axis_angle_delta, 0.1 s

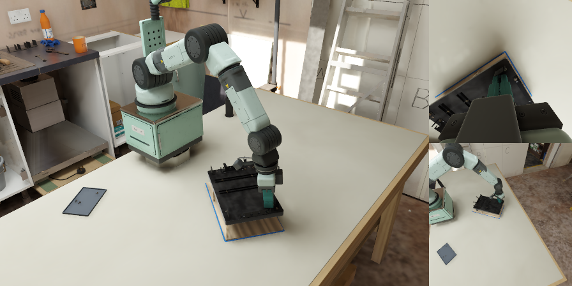R 571 -88 91, 8 5 -100, 52 -85 0, 6. Camera 1074 -875 838, -59 64 -50, 75 66 -3

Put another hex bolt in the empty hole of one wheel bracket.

position: 0.0 0.0 -0.1; rotation: 0.00 0.00 1.00 0.5; gripper: 2.0
